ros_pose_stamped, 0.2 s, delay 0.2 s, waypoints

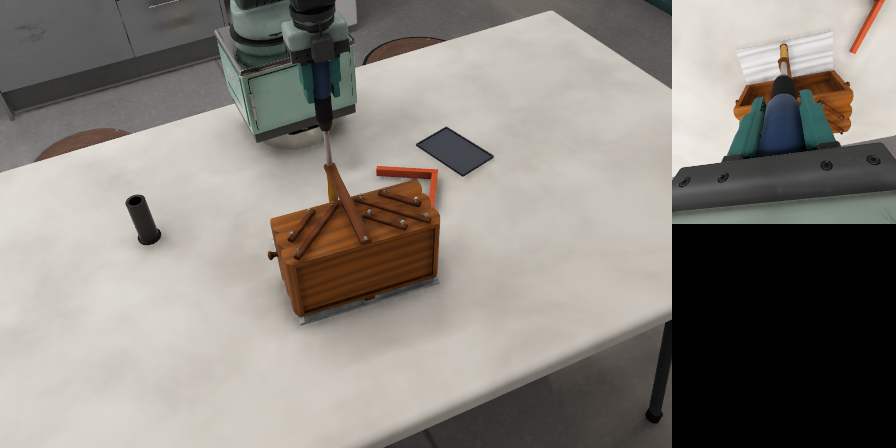R 369 -48 327, 1 0 -100, 8 100 0, 34. Camera 1240 -337 920, -67 22 -70, 39 92 -8
pose: {position: {x: 0.3694, y: -0.0484, z: 0.3269}, orientation: {x: 0.042, y: 0.999, z: 0.000, w: 0.005}}
gripper: {position: 0.0342}

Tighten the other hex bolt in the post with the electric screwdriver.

pose: {position: {x: 0.3694, y: -0.0484, z: 0.3229}, orientation: {x: 0.040, y: 0.999, z: 0.002, w: 0.002}}
gripper: {position: 0.0005}
